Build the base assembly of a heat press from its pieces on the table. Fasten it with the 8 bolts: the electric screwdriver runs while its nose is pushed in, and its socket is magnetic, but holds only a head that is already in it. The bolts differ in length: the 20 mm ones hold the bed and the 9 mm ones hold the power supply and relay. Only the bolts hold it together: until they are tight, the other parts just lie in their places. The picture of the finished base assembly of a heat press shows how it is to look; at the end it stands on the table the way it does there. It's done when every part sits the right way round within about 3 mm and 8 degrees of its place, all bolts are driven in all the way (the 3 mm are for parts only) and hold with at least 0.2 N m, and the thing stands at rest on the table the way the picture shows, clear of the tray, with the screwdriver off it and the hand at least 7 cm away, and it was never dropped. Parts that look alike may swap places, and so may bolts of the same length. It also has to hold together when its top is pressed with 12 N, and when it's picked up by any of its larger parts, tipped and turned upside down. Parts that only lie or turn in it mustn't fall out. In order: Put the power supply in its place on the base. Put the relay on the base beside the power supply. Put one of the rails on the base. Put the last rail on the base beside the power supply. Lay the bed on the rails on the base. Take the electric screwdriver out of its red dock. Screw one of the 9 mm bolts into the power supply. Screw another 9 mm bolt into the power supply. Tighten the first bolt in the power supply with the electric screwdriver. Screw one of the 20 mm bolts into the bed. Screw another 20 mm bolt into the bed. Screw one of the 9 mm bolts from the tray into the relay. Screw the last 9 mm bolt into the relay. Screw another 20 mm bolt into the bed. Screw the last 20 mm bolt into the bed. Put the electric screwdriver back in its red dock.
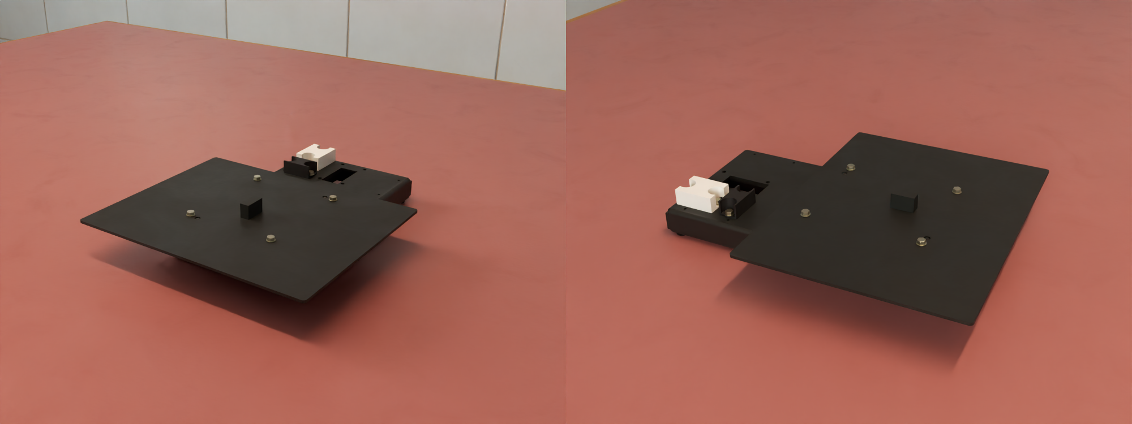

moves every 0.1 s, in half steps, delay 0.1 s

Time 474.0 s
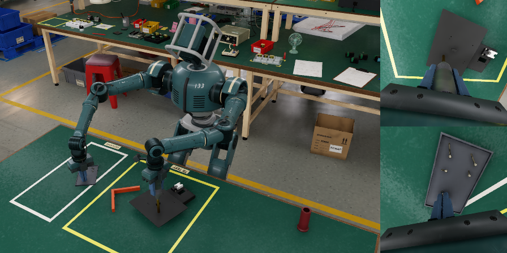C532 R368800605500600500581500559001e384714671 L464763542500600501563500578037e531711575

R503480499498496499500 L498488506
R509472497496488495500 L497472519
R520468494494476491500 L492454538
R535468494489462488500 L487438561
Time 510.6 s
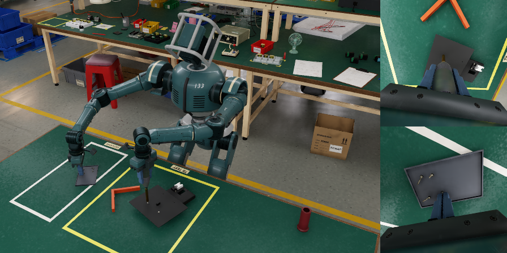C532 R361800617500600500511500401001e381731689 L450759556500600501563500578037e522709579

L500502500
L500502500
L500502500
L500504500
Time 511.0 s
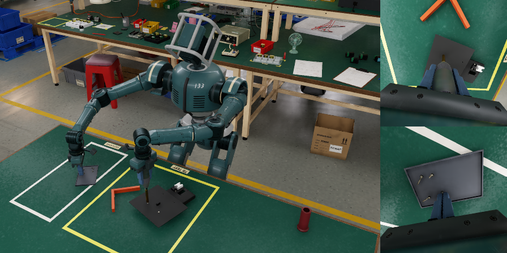C532 R361800617500600500511500401001e381731689 L450760556500600501563499578037e522709579

L500498500
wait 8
L500500500
L500504500
L500508500
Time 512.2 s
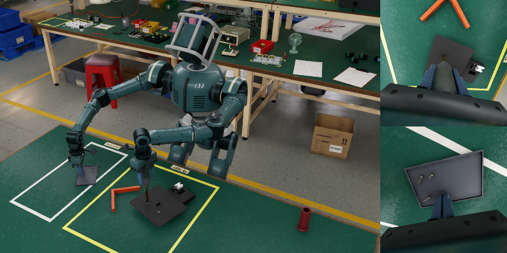C532 R361800617500600500511500401001e381731689 L450760556500600501563500578037e522709579

L500510500
hold
L500508500
hold
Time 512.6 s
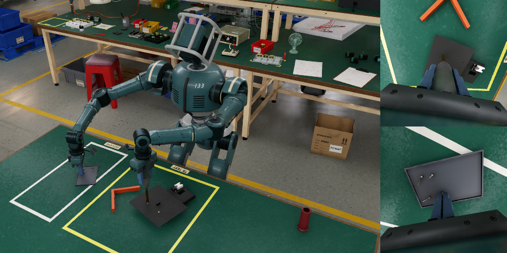C532 R361800617500600500511500401001e381731689 L450760556500600501563500578037e522710579

L500510500
hold
hold
L500510500
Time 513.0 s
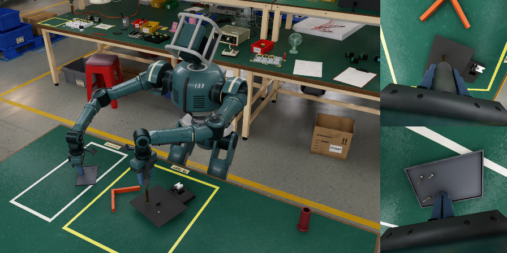C532 R362800617500600500511500401001e381731689 L450761556500600501563500578037e522710579

hold
hold
hold
L500510500
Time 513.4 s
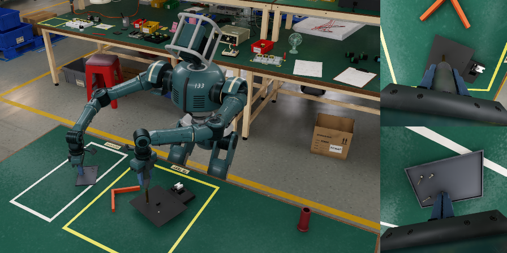C532 R362800617500600500511500401001e381731689 L450761556500600501563500578037e522710579

hold
hold
hold
L500510500
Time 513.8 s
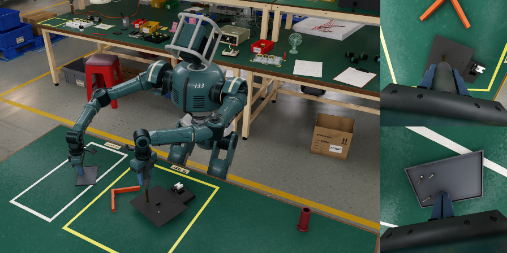C532 R362800617500600500511499401001e381731689 L450761556500600501563500578037e522710579

hold
hold
L500510500
hold
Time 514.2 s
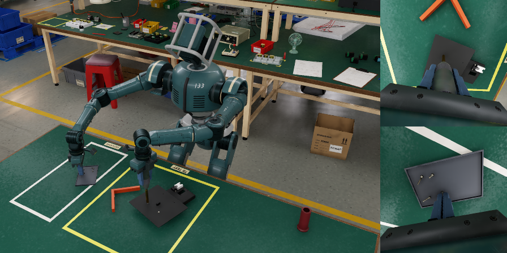C532 R362800617500600500511499401001e381731689 L450761556500600501563500578037e522710579

hold
L500510500
hold
L500512500
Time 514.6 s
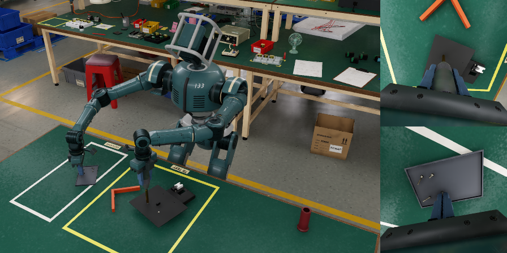C532 R362800617500600500511499401001e381731689 L450761556500600501563500578037e522710579

hold
L500510500
hold
hold
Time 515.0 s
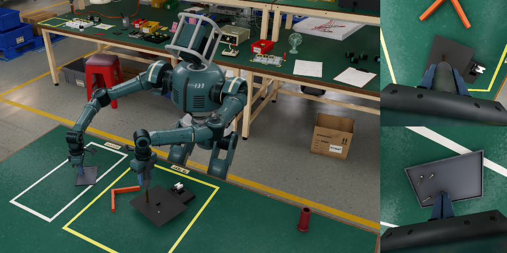C532 R362800617500600500511499401001e381731689 L450762556500600501563500578037e522710579

hold
L500510500
hold
hold
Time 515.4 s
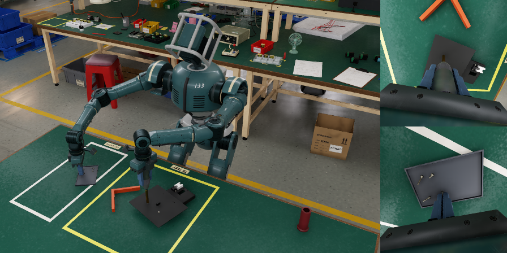C532 R362800617500600500511499401001e381731689 L450762556500600501563500578037e522710579

L500510500
hold
L500512500
hold
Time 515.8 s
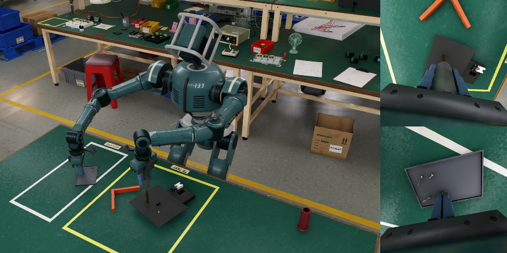C532 R362800617500600500511499401001e381731689 L450762556500600501563500578037e522710579

L500510500
hold
hold
L500510500
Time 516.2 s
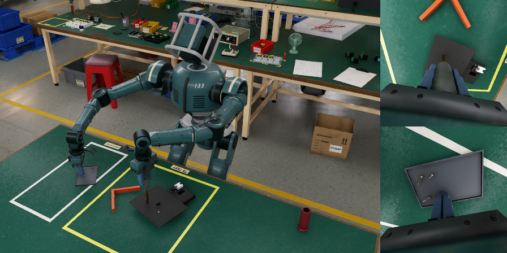C532 R362800617500600500511499401001e381731689 L450762556500600501563500578037e522710579

hold
L500512500
hold
hold
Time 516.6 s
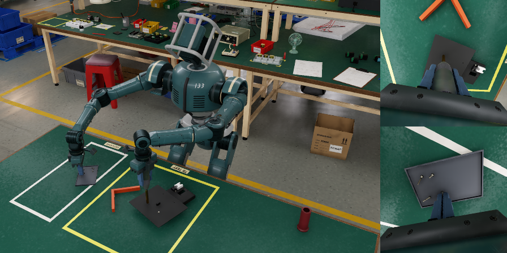C532 R362800617500600500511499401001e381731689 L450762556500600501563500578037e522710579

hold
hold
hold
hold
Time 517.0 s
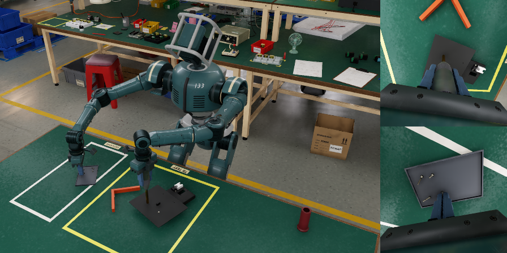C532 R362800617500600500511499401001e381731689 L450762556500600501563500578037e522710579

hold
L500512500
hold
hold
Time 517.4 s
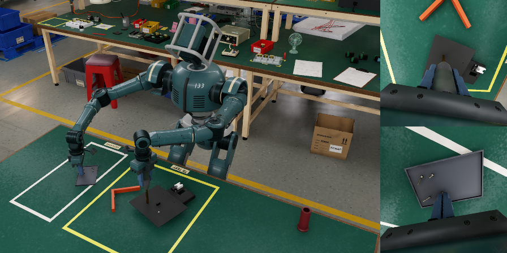C532 R362800617500600500511499401001e381731689 L450763556500600501563500578037e522711579

hold
hold
hold
hold
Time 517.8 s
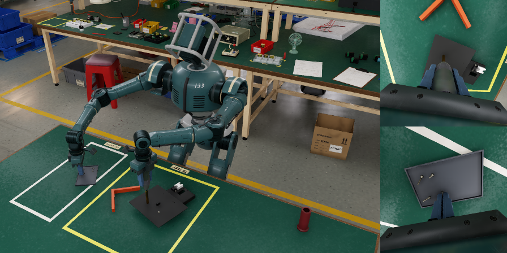C532 R362800617500600500511499401001e381731689 L450763556500600501562500578037e522711579

hold
L500512500
hold
hold
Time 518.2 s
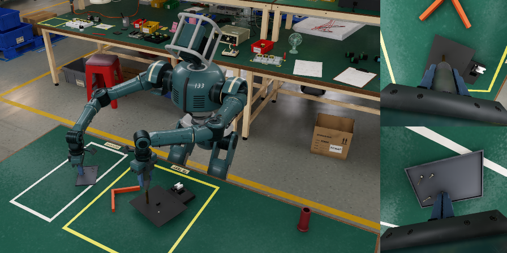C532 R362800617500600500511499401001e381731689 L450763556500600501563500578037e522711579

hold
hold
hold
hold
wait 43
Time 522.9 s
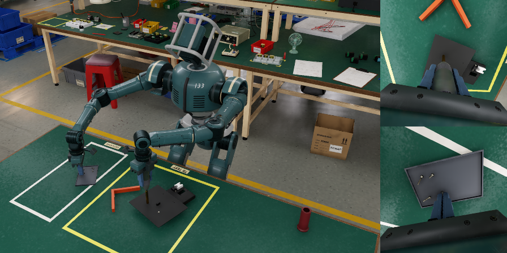C532 R362800617500600499511499401001e381731689 L450763556500600501563500578037e522711579

hold
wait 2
R500500500 L500508500
R501492498 L500502500
R504482498499502497500 L501494503
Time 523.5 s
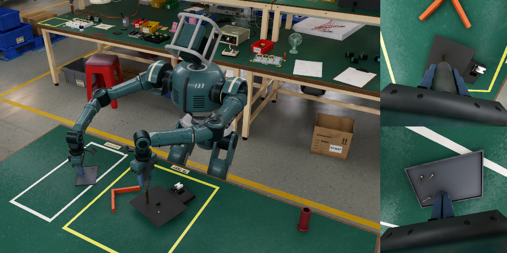C532 R362800617500600500511500401001e381731689 L450762556500600501563500578037e522710579

R519472493495504492500 L501480510
R537464488491508485500 L503464521
R560458482485512476500 L504442538
R580460476480516465500 L505438551
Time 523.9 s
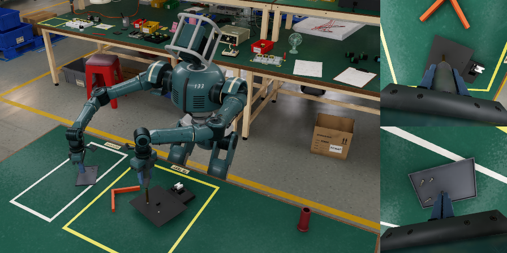C532 R367794615508600495507494400001e380729692 L451757559500600500563500578037e524707578

R595468471477520459500 L505444561e514466497
R603472470477522454500 L507448569
R606472469479522452500 L508452572
R607472468480520451500 L506454571
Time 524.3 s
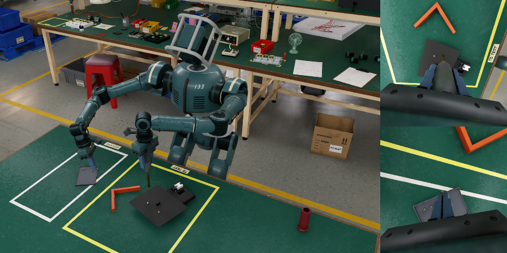C532 R387787610535591477488479403001e380733697 L452746572500600500563500577037e526701577

R609476469480520446500e510522518 L507464567
R610478467481518445500 L506472564
R608478466483516446500 L507484552
R607480468485516447500 L505496539
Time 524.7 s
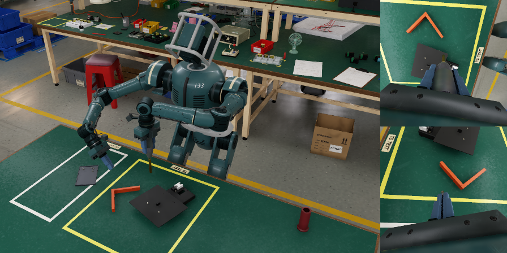C532 R410781603561568459466476409001e382739700 L453739586500600500563500578037e527697578

R603480470486514445500 L502502523
R601484470487512446500 L501504513
R598488471487508446500 L501504503
R597490473487506446500
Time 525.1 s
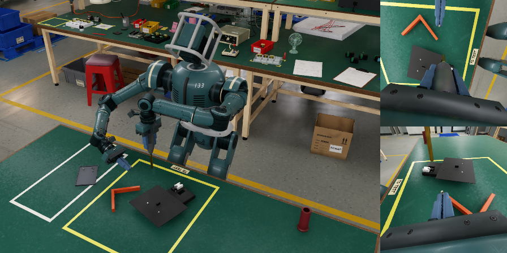C532 R432778597577536448450485415001e389751700 L453740591500600501563500578037e527698578

R587494476490506450500 L500500500
R574496479491504458500
R552498486494502470500
R533498493496502481500
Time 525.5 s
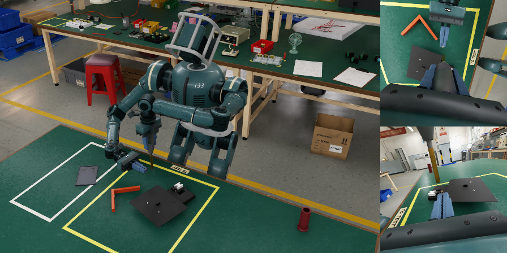C532 R449776592583505444444497417001e399764697 L453740590500600501563500578037e527698578

R516500498
R506498499499500497500
hold
R500500500
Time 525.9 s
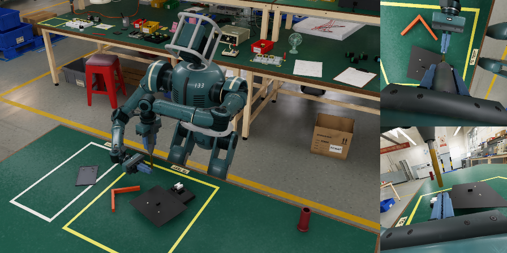C532 R452776591582499443443500418001e401766697 L453740590500600501563500578037e526698578

hold
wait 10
R500500500500500500509
hold
hold
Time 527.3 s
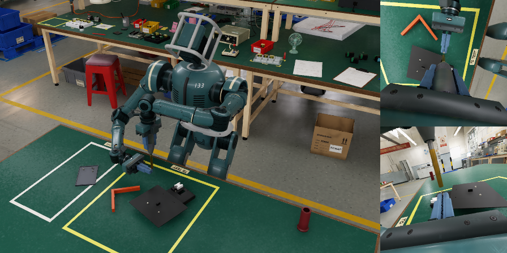C532 R452776591582500443443500418002e401766697 L453740590500600501563500578037e526698578

R500500500500500500509
R500500500500500500509
R500500500500500500509
hold
hold
R502500501500500500509
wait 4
L496500499
L487504501
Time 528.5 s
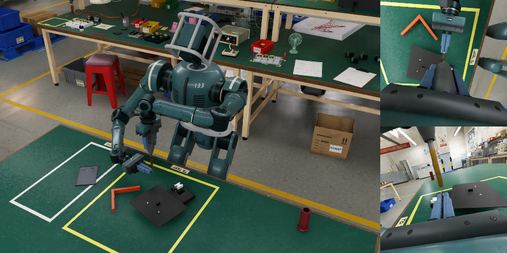C532 R452776592582500443443500418002e401766697 L453740590500600501563500578037e526698578

L484506502
L490506501
L497508501
L500510500
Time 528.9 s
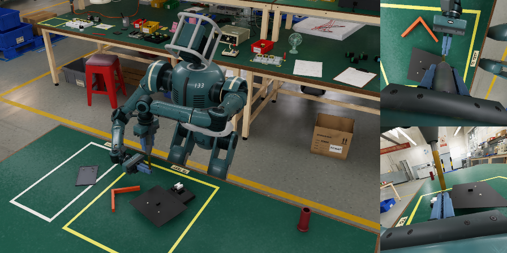C532 R452776592582500443443500418002e401766697 L451742591500600501563499578037e524699578

R500498500500500500509 L500510500
L500510500
L500510500
hold
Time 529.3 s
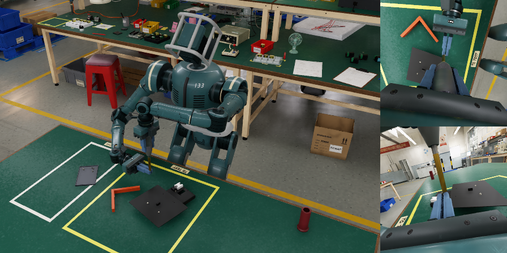C532 R452777592582501443443500418002e401766697 L451744590500600501563499578037e524700578

L500500500
L502492501
L501490503
L501492506
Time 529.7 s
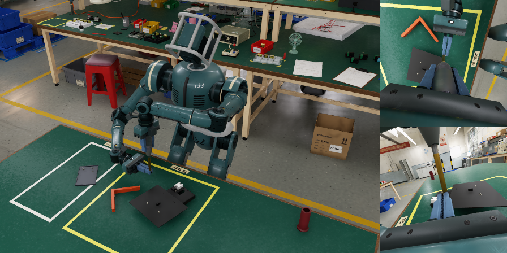C532 R452776592582500443443500418002e401766697 L451743591500600501563500578037e524699578

L501494506
L502496504
R500502500 L503496502
hold
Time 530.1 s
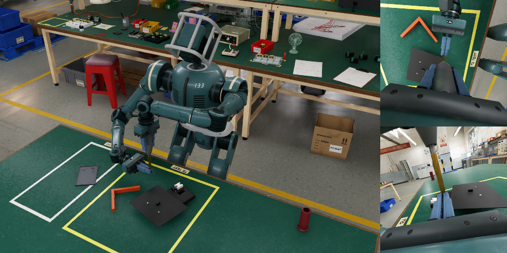C532 R452776591582500443443500418002e401766697 L451742591500600501563500578037e525699578

hold
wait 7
R500500500500500500490
L500500500
hold
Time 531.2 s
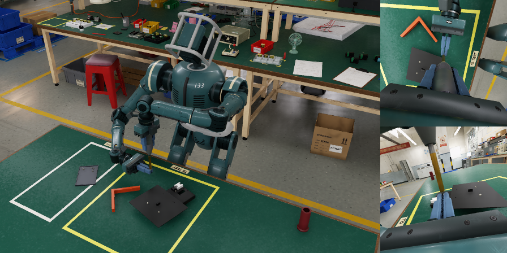C532 R452776591582500443443500418002e401766697 L452742591500600501563500578037e525699578

L500502500
L500504500
L499508502
L499512502
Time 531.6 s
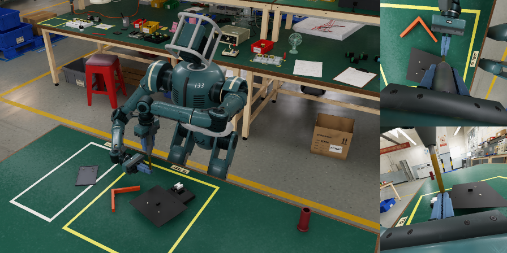C532 R452776591582500443443500418001e401766697 L451743591500600501563499578037e525699578

L500514500
L502514501
R500492500 L502512501
L502510501
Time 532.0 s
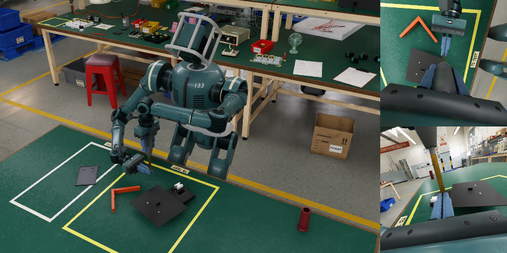C532 R452777591582501443443500418001e401766697 L451744592499600501563500578037e525700578

L502506501
L500500500
L500496500
L502496501
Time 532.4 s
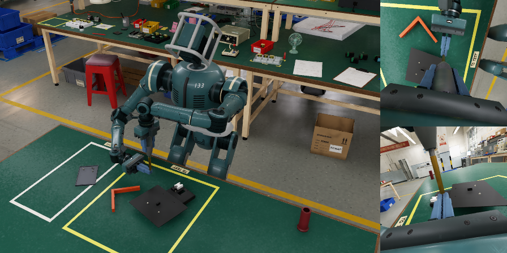C532 R452776591582501443443500418001e401765697 L451744592500600501563499578037e525700578

L502498501
hold
hold
hold
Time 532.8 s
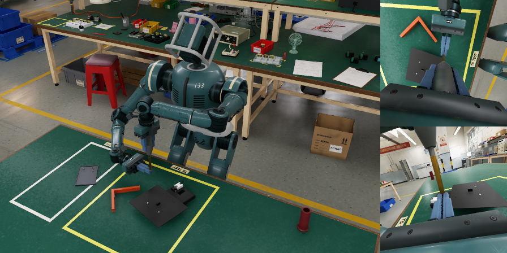C532 R452776591582500443443500418001e401765697 L452743592500600501563499578037e525699578

L500500500
hold
hold
hold
hold
hold
hold
hold
hold
hold
hold
hold
hold
L500500500
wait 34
R500500500500500500515
R500500500500500500512
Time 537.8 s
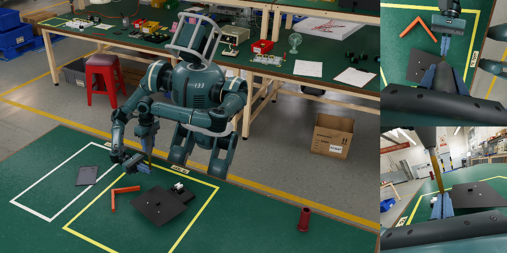C532 R452776591582500443443500418003e401765697 L451743592500600501563499578037e525700578

R500498500
hold
R499502502
R498502503
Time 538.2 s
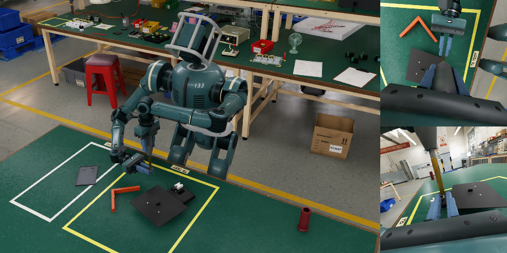C532 R452776591582500443443500418013e401765697 L452744592500600501563499578037e525700578

R488502507502500501500 L506496499
R475500512504500505500 L512496496
R455500521513500513496e459462519 L526498493
R435502529523500523500 L542502491
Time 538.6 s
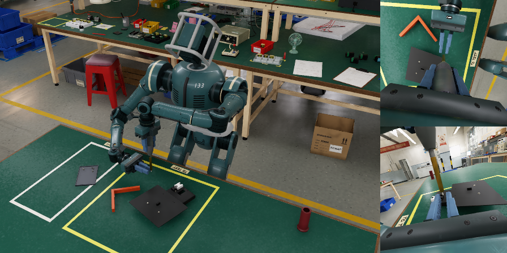C532 R448776593582503443443500418013e397762699 L453744591500600501563500577037e527700577

R418506535532502531500 L558508485
R407512537541502539500 L573516481
R399516537548504543500 L579524478
R397520537550508547500 L580532480
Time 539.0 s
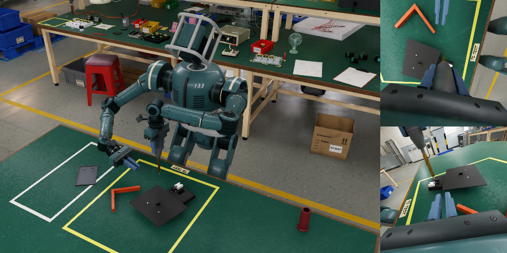C532 R430778600577537448441507419009e384744704 L466746588499600501563500578037e542703573

R393524540549510549500 L570536484
R392526541549510549500 L555540486
R389526542548512548500 L535536490
R389528542546512550500 L518532495
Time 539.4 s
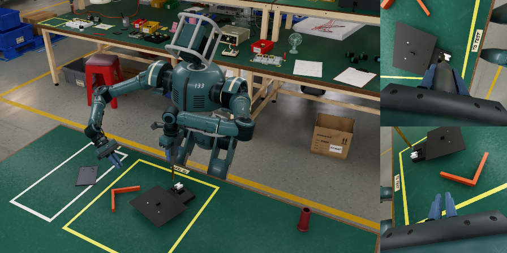C532 R408783609553577464432512427009e379731703 L480754585499600501563500578037e554708572

R391532543544512550500 L506524499
R393536542541514551500 L500518500
R405538538536512547500 L500510500
R424536532530510539500 L500506500
